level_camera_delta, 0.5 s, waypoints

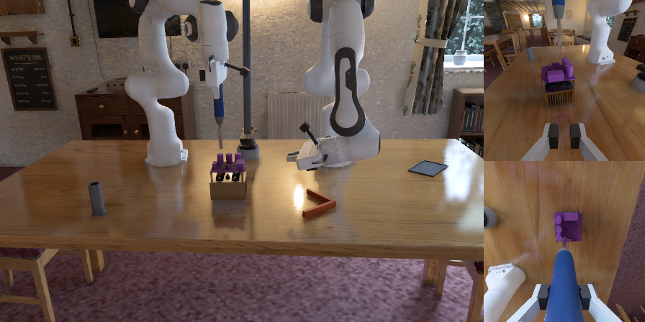R -87 232 1318, 2 100 -1, -10 0 -99, 32. L 148 444 1265, -94 22 27, 28 0 96, 13. Camera 585, -1 34 94, 100 4 0

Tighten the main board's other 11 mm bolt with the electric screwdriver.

R472544527502501502468 L499500500501500499500
